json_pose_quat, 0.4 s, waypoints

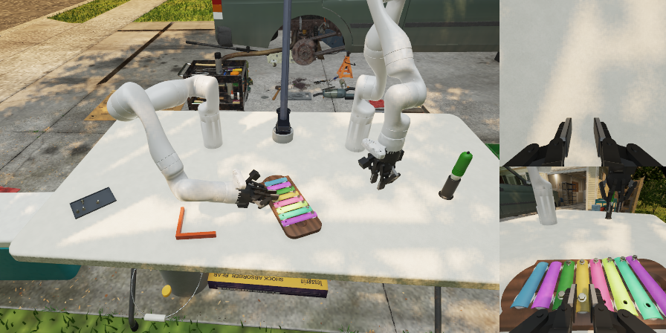R 442 -43 45, -37 85 -38, 92 40 -1, 16. L 420 320 111, 0 0 -100, -91 -41 0, 30. Camera 1209 -29 790, -78 -9 -62, -9 100 -3
{"right": {"position": [0.442, -0.043, 0.045], "rotation": [0.467, -0.457, -0.693, -0.304], "gripper": 0.016}, "left": {"position": [0.420, 0.320, 0.111], "rotation": [0.002, 0.838, -0.545, 0.002], "gripper": 0.030}}

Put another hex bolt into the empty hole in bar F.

{"right": {"position": [0.443, -0.053, 0.063]}, "left": {"position": [0.420, 0.319, 0.111]}}
